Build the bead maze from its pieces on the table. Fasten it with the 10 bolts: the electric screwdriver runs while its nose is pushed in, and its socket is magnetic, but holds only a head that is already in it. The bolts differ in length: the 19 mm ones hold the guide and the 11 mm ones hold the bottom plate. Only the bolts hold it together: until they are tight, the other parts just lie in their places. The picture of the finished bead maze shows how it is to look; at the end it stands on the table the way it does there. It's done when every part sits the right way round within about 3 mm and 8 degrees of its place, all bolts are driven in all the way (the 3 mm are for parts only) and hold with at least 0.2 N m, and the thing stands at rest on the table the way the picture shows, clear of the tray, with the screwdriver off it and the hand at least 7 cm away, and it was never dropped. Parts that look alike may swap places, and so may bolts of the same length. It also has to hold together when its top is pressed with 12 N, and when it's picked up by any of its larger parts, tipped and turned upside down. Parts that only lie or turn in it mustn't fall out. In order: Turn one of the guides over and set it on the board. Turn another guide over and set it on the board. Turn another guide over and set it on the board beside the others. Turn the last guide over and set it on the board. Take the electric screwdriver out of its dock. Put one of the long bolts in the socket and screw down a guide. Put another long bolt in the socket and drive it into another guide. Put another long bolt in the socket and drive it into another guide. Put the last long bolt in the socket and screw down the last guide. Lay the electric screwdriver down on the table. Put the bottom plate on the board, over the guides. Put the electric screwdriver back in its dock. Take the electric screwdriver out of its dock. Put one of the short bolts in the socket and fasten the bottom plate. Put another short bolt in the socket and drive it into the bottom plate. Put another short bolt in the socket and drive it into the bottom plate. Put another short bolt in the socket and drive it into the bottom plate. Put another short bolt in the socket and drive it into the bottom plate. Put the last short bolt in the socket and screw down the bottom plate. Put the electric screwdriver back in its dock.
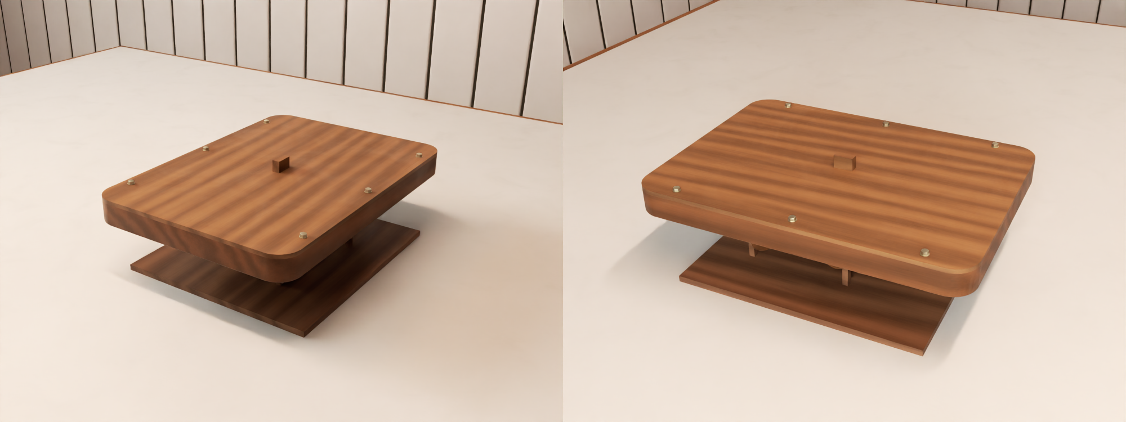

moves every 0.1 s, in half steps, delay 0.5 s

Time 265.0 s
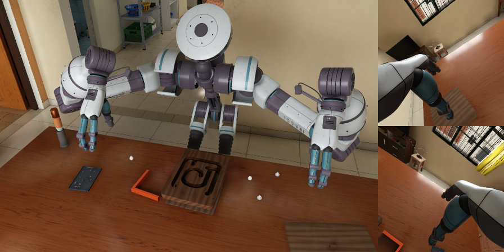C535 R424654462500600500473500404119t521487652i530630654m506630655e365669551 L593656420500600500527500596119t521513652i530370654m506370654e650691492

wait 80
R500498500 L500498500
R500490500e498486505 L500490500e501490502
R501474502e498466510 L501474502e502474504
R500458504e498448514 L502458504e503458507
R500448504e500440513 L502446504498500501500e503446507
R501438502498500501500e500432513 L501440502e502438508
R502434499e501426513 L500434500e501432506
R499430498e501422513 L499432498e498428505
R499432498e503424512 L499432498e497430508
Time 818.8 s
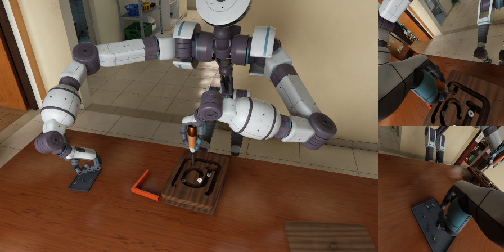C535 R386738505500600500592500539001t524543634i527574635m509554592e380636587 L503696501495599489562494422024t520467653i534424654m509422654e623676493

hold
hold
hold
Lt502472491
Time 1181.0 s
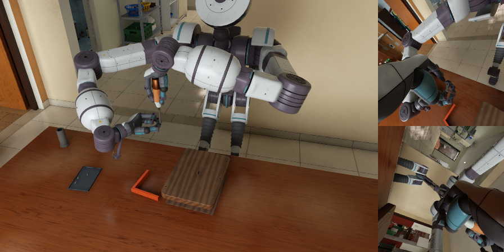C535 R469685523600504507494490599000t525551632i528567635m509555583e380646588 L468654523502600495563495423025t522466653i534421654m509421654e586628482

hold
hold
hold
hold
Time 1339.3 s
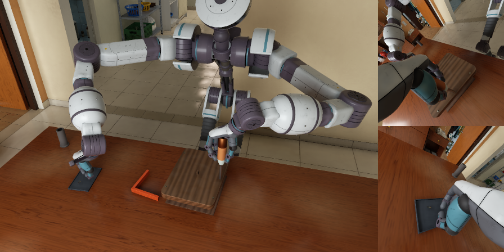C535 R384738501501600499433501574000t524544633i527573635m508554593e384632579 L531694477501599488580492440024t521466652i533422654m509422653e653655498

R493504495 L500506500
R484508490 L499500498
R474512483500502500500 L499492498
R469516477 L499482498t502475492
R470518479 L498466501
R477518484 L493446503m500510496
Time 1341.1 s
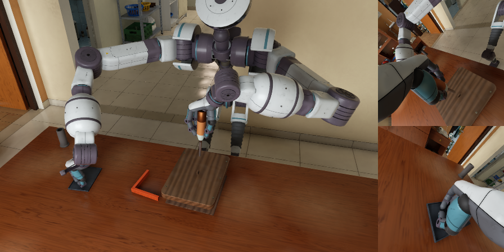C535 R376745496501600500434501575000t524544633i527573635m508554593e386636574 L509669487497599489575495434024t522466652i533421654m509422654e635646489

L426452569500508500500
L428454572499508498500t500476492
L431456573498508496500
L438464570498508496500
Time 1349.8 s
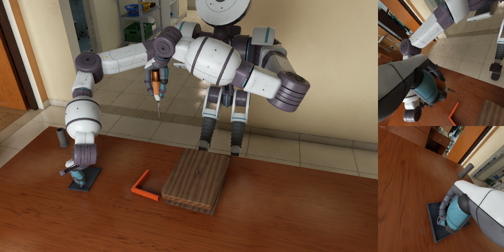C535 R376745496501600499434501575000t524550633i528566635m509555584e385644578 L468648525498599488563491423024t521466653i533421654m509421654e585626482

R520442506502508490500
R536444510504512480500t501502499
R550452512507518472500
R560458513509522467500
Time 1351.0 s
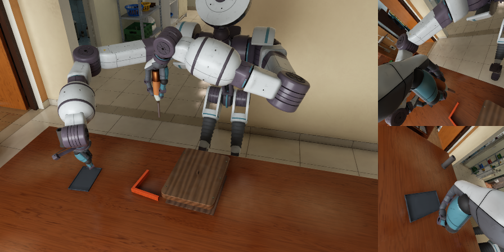C535 R393723500530595503453512587000t524551633i528566635m509555582e383636582 L468648525498599488563491423024t521466653i533421654m509421654e585626482

R561472517514512464500
R563470516512512465500
R562470519515512466500
R561470522515512466500
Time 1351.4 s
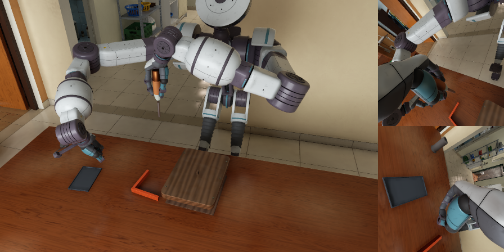C535 R407715503552585505468515594000t524551633i528566635m509555583e383633582 L468647525498599488563491423024t521466653i533421654m509421654e584627482

R561470522515510466500
R560470522514510464500e496512511 Lt501476492
R560472524514508464500
R560472524514506464500
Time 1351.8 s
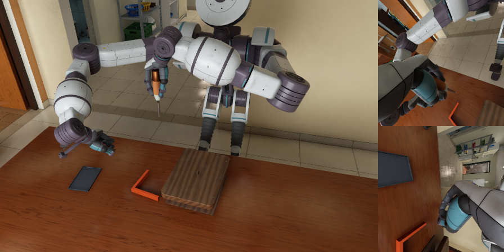C535 R421708506570571506480512597000t524551633i528566635m509555583e382635584 L468648525498599488563491423024t521466652i533421654m509421654e585627482

R564474527514506464500
R565470529516506464500
R564468531516504464500
R563468534513504463500e495518513
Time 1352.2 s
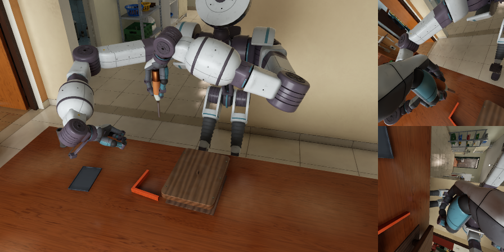C535 R434701511585553506489506599000t524551633i528566635m509555583e381638586 L468648525498599488563491423024t521466652i533421654m509421654e585626482

R564472531510502466500
R562476528509502473500
R557482521508500480500
R550488512505500487500
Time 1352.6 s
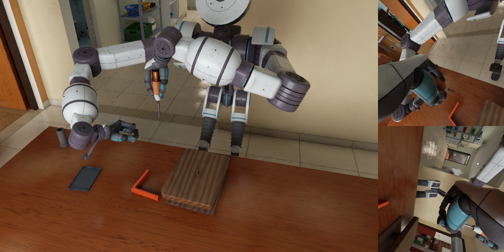C535 R447694516595531506494498600000t524551633i528566635m509555583e380641589 L468648525498599488563492423024t521466652i533421654m509421654e585626482

R540494505
R528496502i500498500
R516496501
hold
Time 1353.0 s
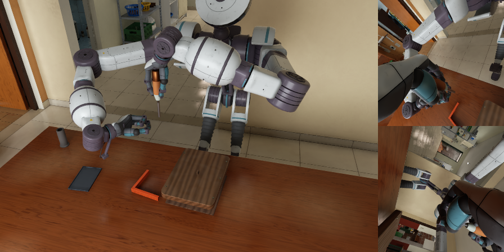C535 R460687522599510506494492599000t524551633i528566635m509555583e379644591 L468648525498599488563492423024t521466652i533421654m509421654e585626482

R503500501
hold
hold
hold
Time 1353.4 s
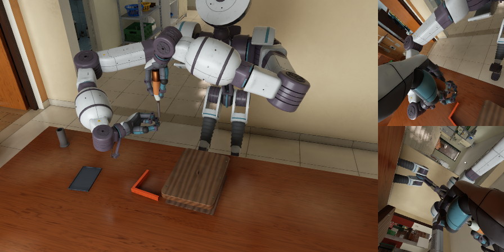C535 R468685524600504507494490599000t524551633i528566635m509555583e380646590 L468648525498599488563491423024t521466652i533421654m509421654e585626482

Lt502476492
hold
hold
Rt500502498
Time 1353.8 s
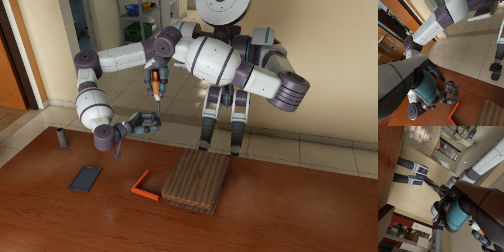C535 R469685524600504507494490599000t524550633i528566635m509555583e380646590 L468648525498599488563491423024t521466652i533421654m509421654e585626482

hold
hold
hold
L503506501
L504516500
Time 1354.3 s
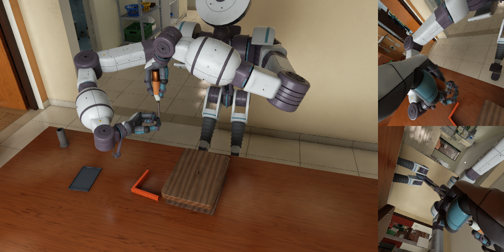C535 R469685524600504507494490599000t524550633i528566635m509555583e380646590 L468648525498599488563491423024t521466652i533421654m509421654e585626482

L504520500
L503516501
L503508501
L501502502
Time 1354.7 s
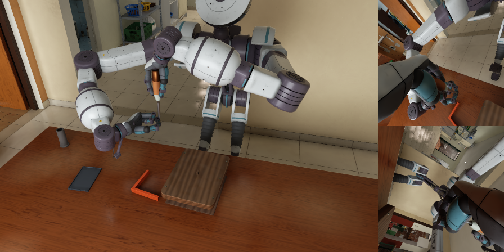C535 R469685524600504507494490599000t524550633i528566635m509555583e380646590 L468648525498599488563491423024t521466652i533421654m509421654e585626482

hold
hold
R500498500
L500500500
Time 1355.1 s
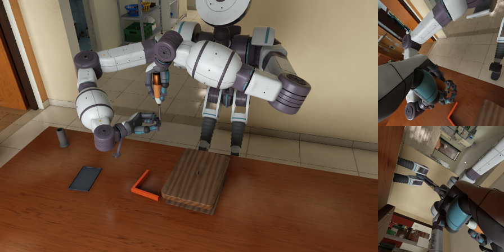C535 R469685524600504507494490599000t524550633i528566635m509555583e380646590 L469652525498599488563491423024t521466652i533421654m509421654e586628482

L500506500
L500510500
L500510500
L500510500
L502510499t501476493
L502510499
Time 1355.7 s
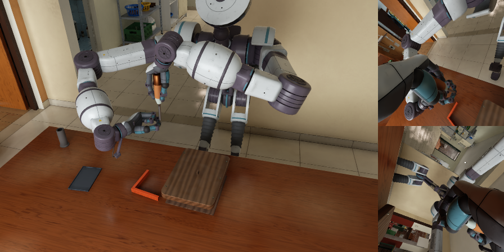C535 R469685524600504507494490599000t524550633i528566635m509555583e380646590 L469652525498599488563491423024t521466652i533421654m509421654e586629482

hold
L500506500
L500506500
L500508500
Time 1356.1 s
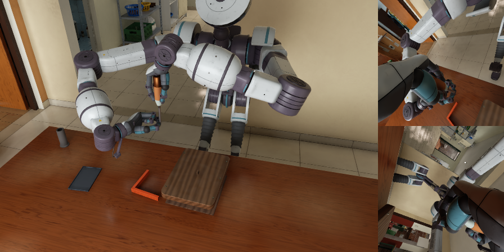C535 R469685524600504506494490599000t524550633i528566635m509555583e380646590 L468654525498599488563492423024t521466652i533421654m509421654e586630482

hold
hold
L501508502
Rt498502499
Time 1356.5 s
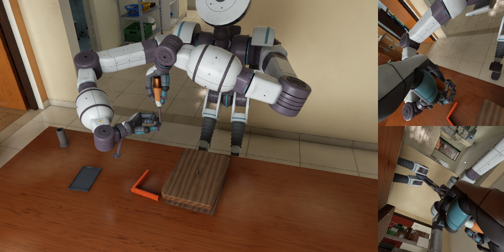C535 R469685524600504507494490599000t525550633i528566635m509555583e380646590 L469655525498599488563492423024t521466653i533421654m509421654e587631482

R500498500 L500508500
hold
L502508499
R501498502 L502508499
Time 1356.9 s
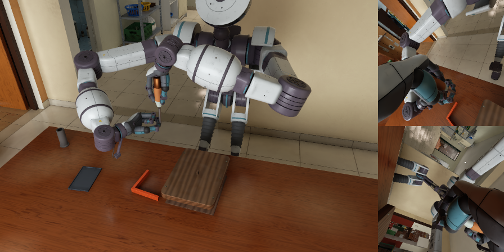C535 R469685524600504506494490599000t526550633i528566635m509555583e380646590 L469655525498599487563491423024t521466653i533421654m509421654e587631482

hold
L500508500
R500496500 L500508500
hold
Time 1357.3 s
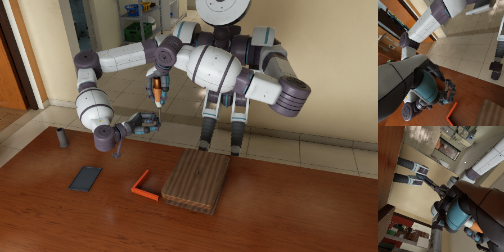C535 R469685524600504506494490599000t526550632i528566636m509555583e380646590 L468656525498599487563492423024t521466653i533421654m509421654e587631482

hold
hold
hold
hold
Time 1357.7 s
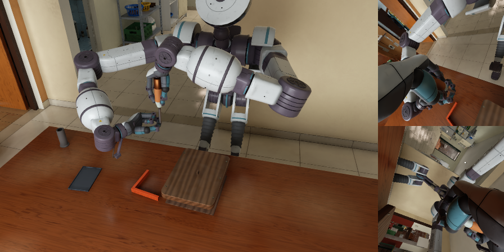C535 R469685524600504506494490599000t526550632i528566636m509555583e380646590 L469656525498599488563492423024t521466652i533421654m509421654e587631482

Le500512500
L502500499
L502494499
L500492500
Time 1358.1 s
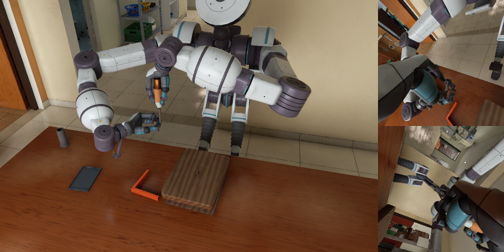C535 R469685524600504506494490599000t526550632i528566635m509555583e380646590 L469656525498599488563492423024t521466652i533421654m509421654e587631482

L500490500
L500492500
hold
L500502500
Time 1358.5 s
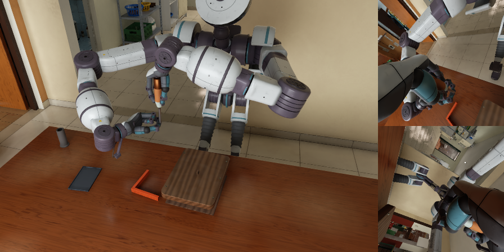C535 R469685524600504506494490599000t526550632i528566636m509555583e380646590 L469656525498599488563492423024t521466652i533421654m509421654e586632482

L500508500
L500510500
L500510500
Lt502476492
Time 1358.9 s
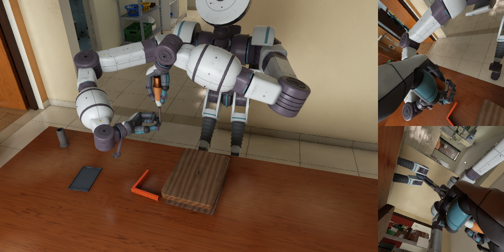C535 R469685524600504507494490599000t525550632i528566635m509555583e380646590 L469654525498599488563492423024t521466653i533421654m509421654e586631482

hold
L500500500
L500494500t502476493
L500484500
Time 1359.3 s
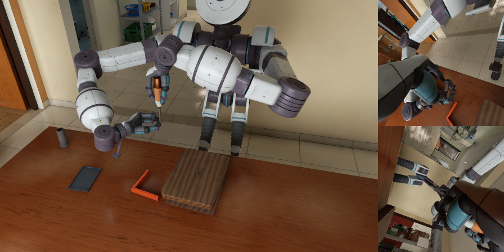C535 R469685524600504507494490599000t525550633i528566635m509555583e380646590 L469655525498599488563492423024t521466653i533421654m509421654e586632482

L501476502i499512496
L501470502
Rt501502499 L500470500
R500500500t500502500 L500482500
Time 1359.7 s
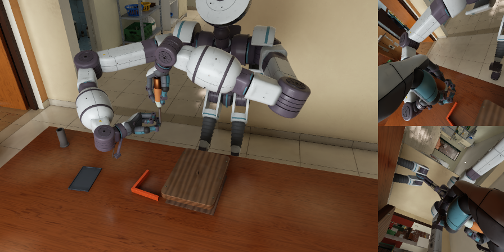C535 R469685524600504507494490599000t526550632i528566636m509555583e380646590 L469656525498599488563492423024t521465652i533421654m509421654e586632482

L500492500
hold
Ri500498499
hold
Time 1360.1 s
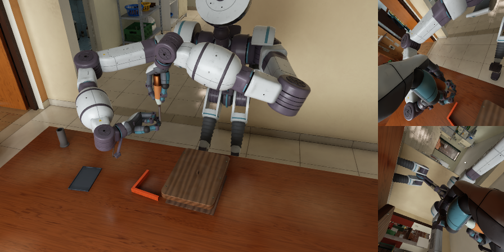C535 R469685524600504507494490599000t524551632i528566635m509555583e380646590 L469652525498599488563492423024t521466653i534421654m509421654e586630482

hold
hold
L500496500t503476492
L501490497
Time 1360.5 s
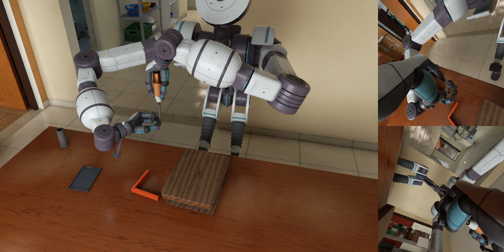C535 R469685524600504507494490599000t524552632i528566635m509555583e380646590 L469650525498599488563492423024t521466653i534421654m509421654e585629482

R493502499 L502490490
R479504499 L506498480
R459504498496498502500t500499500i500500499m500500501 L514516464
R440504495487496504500t500492502i499507500m500500503e495488507 L522534449502500499500
R430500494474488510500t500484503i498515500m500497506 L528552438
R428492493459480515500t500482501i498515500m500498506 L531564434502500499500
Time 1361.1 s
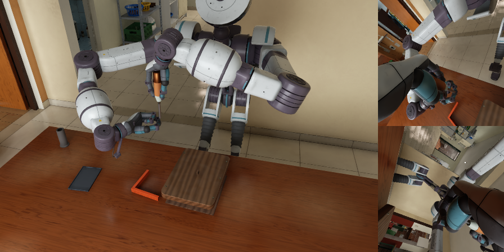C535 R469685524600504507494490599000t524552632i528566635m509555583e380646590 L469649524498599488563491423024t522466652i534421654m509421654e585628482

R430484494445472520500i499512500m500500507e497458504 L532566433
R435484498440468522500e498434505 L534568437
R439482498437464526500e497426512 L533566440501500497500
R440482500436462528500 L534564442
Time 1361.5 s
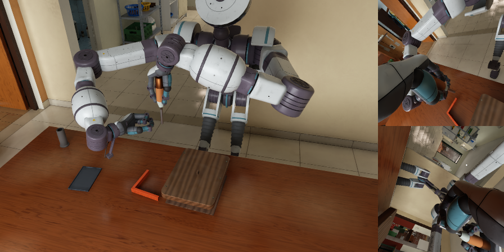C535 R460686524599506508492496600000t524548633i527569635m509555585e379645591 L472654516498599488563492423024t522465652i534421654m509421654e589631482

R440484500438460532500 L531568450
R442482499440458533500e490464540 L525558459
R445480500441456535500e492454544 L515550475499500498500
R447480501443456538500e492452553 L507538488
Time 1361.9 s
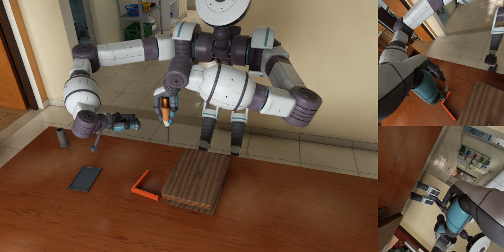C535 R445684523595524521472530591016t524533634i526584635m509554592e378637593 L478668503498599489563492422024t522465652i534421654m509421654e598641482

R447478501445456542500 L503530496
R450480502448456545500 L501520502t502476493
R450480502452456548500e490488562 L500508500
R453486503454458551500
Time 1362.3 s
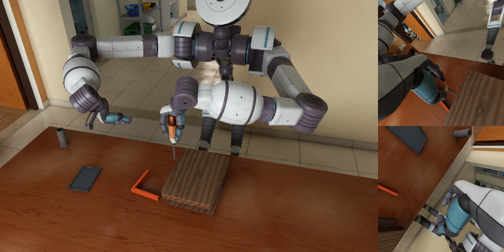C535 R433682523579553530441554560017t524532634i526584635m509554593e377628599 L484681493500599490563492422024t522465652i534421654m509421654e605649483

R455484504456460552500
R461490506462466551500
R467490505469472546500
R475492503477480535500
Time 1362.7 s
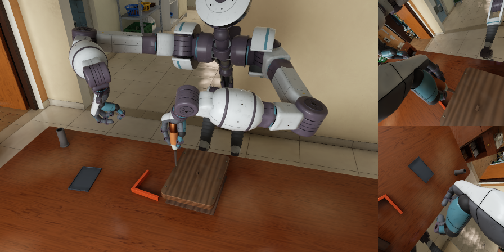C535 R421680523551582525414548518017t524532634i526584635m509554593e375622610 L485687492500599490562492422024t522466652i534421654m509421654e606653483

R486496502486488522500
hold
hold
R499500498498500501500
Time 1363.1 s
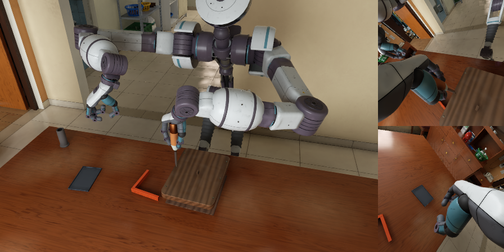C535 R410678523514599509403516484017t524532634i526584635m509554593e373622622 L485687492500599490563492422024t522466653i534421654m509421654e606652483

hold
hold
hold
hold
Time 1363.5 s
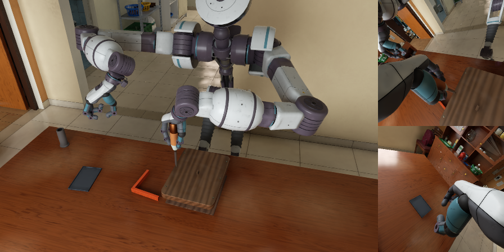C535 R407677523501600501403501476017t524532634i526584635m509554593e373624628 L485687492500599490563492422024t522466653i534421654m509421654e606652483

hold
hold
hold
hold
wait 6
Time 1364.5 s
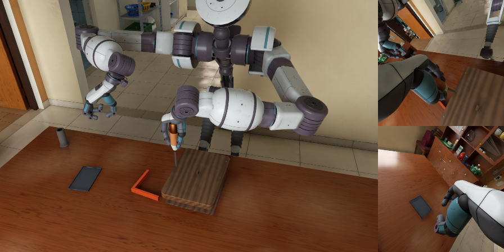C535 R407677523501600500403501476017t524532634i526584635m509554593e373624628 L485687492500599490563492422024t522466653i534421654m509421654e606652483

hold
hold
hold
hold
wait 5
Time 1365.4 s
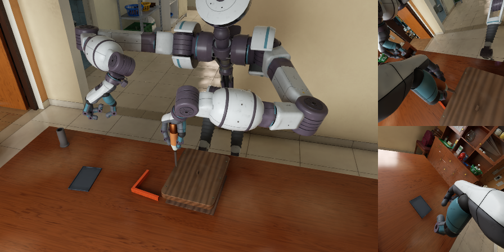C535 R407677523501600500403501476017t524532634i526584635m509554593e373624628 L485687492500599490563492422024t522466653i534421654m509421654e606652483

hold
hold
hold
hold
Li497512496
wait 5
